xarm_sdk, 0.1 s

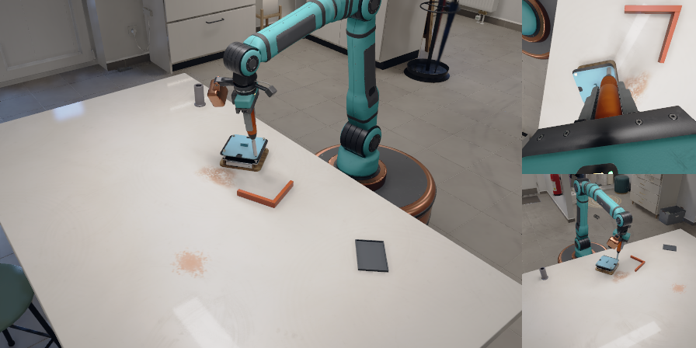R 613 299 942, -13 -8 -99, 47 87 -14, 31. Base. Camera 948 1628 1691, -22 -79 -57, -96 27 0
arm.set_servo_cartesian([613.0, 298.5, 941.9, -172.2, -4.1, 151.3])
arm.set_gripper_position(243)
base.move(0.0, 0.0, 0.0)

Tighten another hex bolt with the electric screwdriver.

arm.set_servo_cartesian([611.6, 297.6, 937.8, -172.4, -4.0, 151.3])
arm.set_gripper_position(3)
base.move(0.0, -0.1, 0.0)
